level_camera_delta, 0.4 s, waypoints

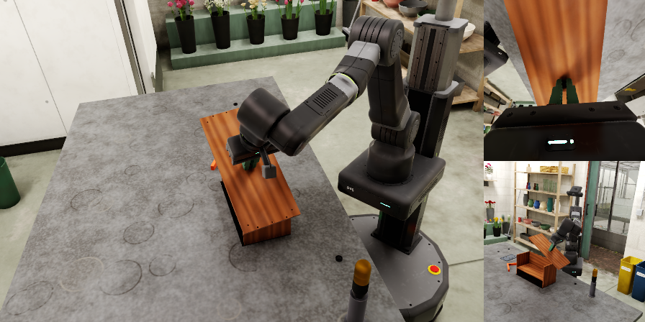R -27 559 758, -16 86 48, -94 2 -35, 7. Base. Camera 867, -5 59 81, 100 8 0

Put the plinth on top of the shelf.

R498512619482506495493
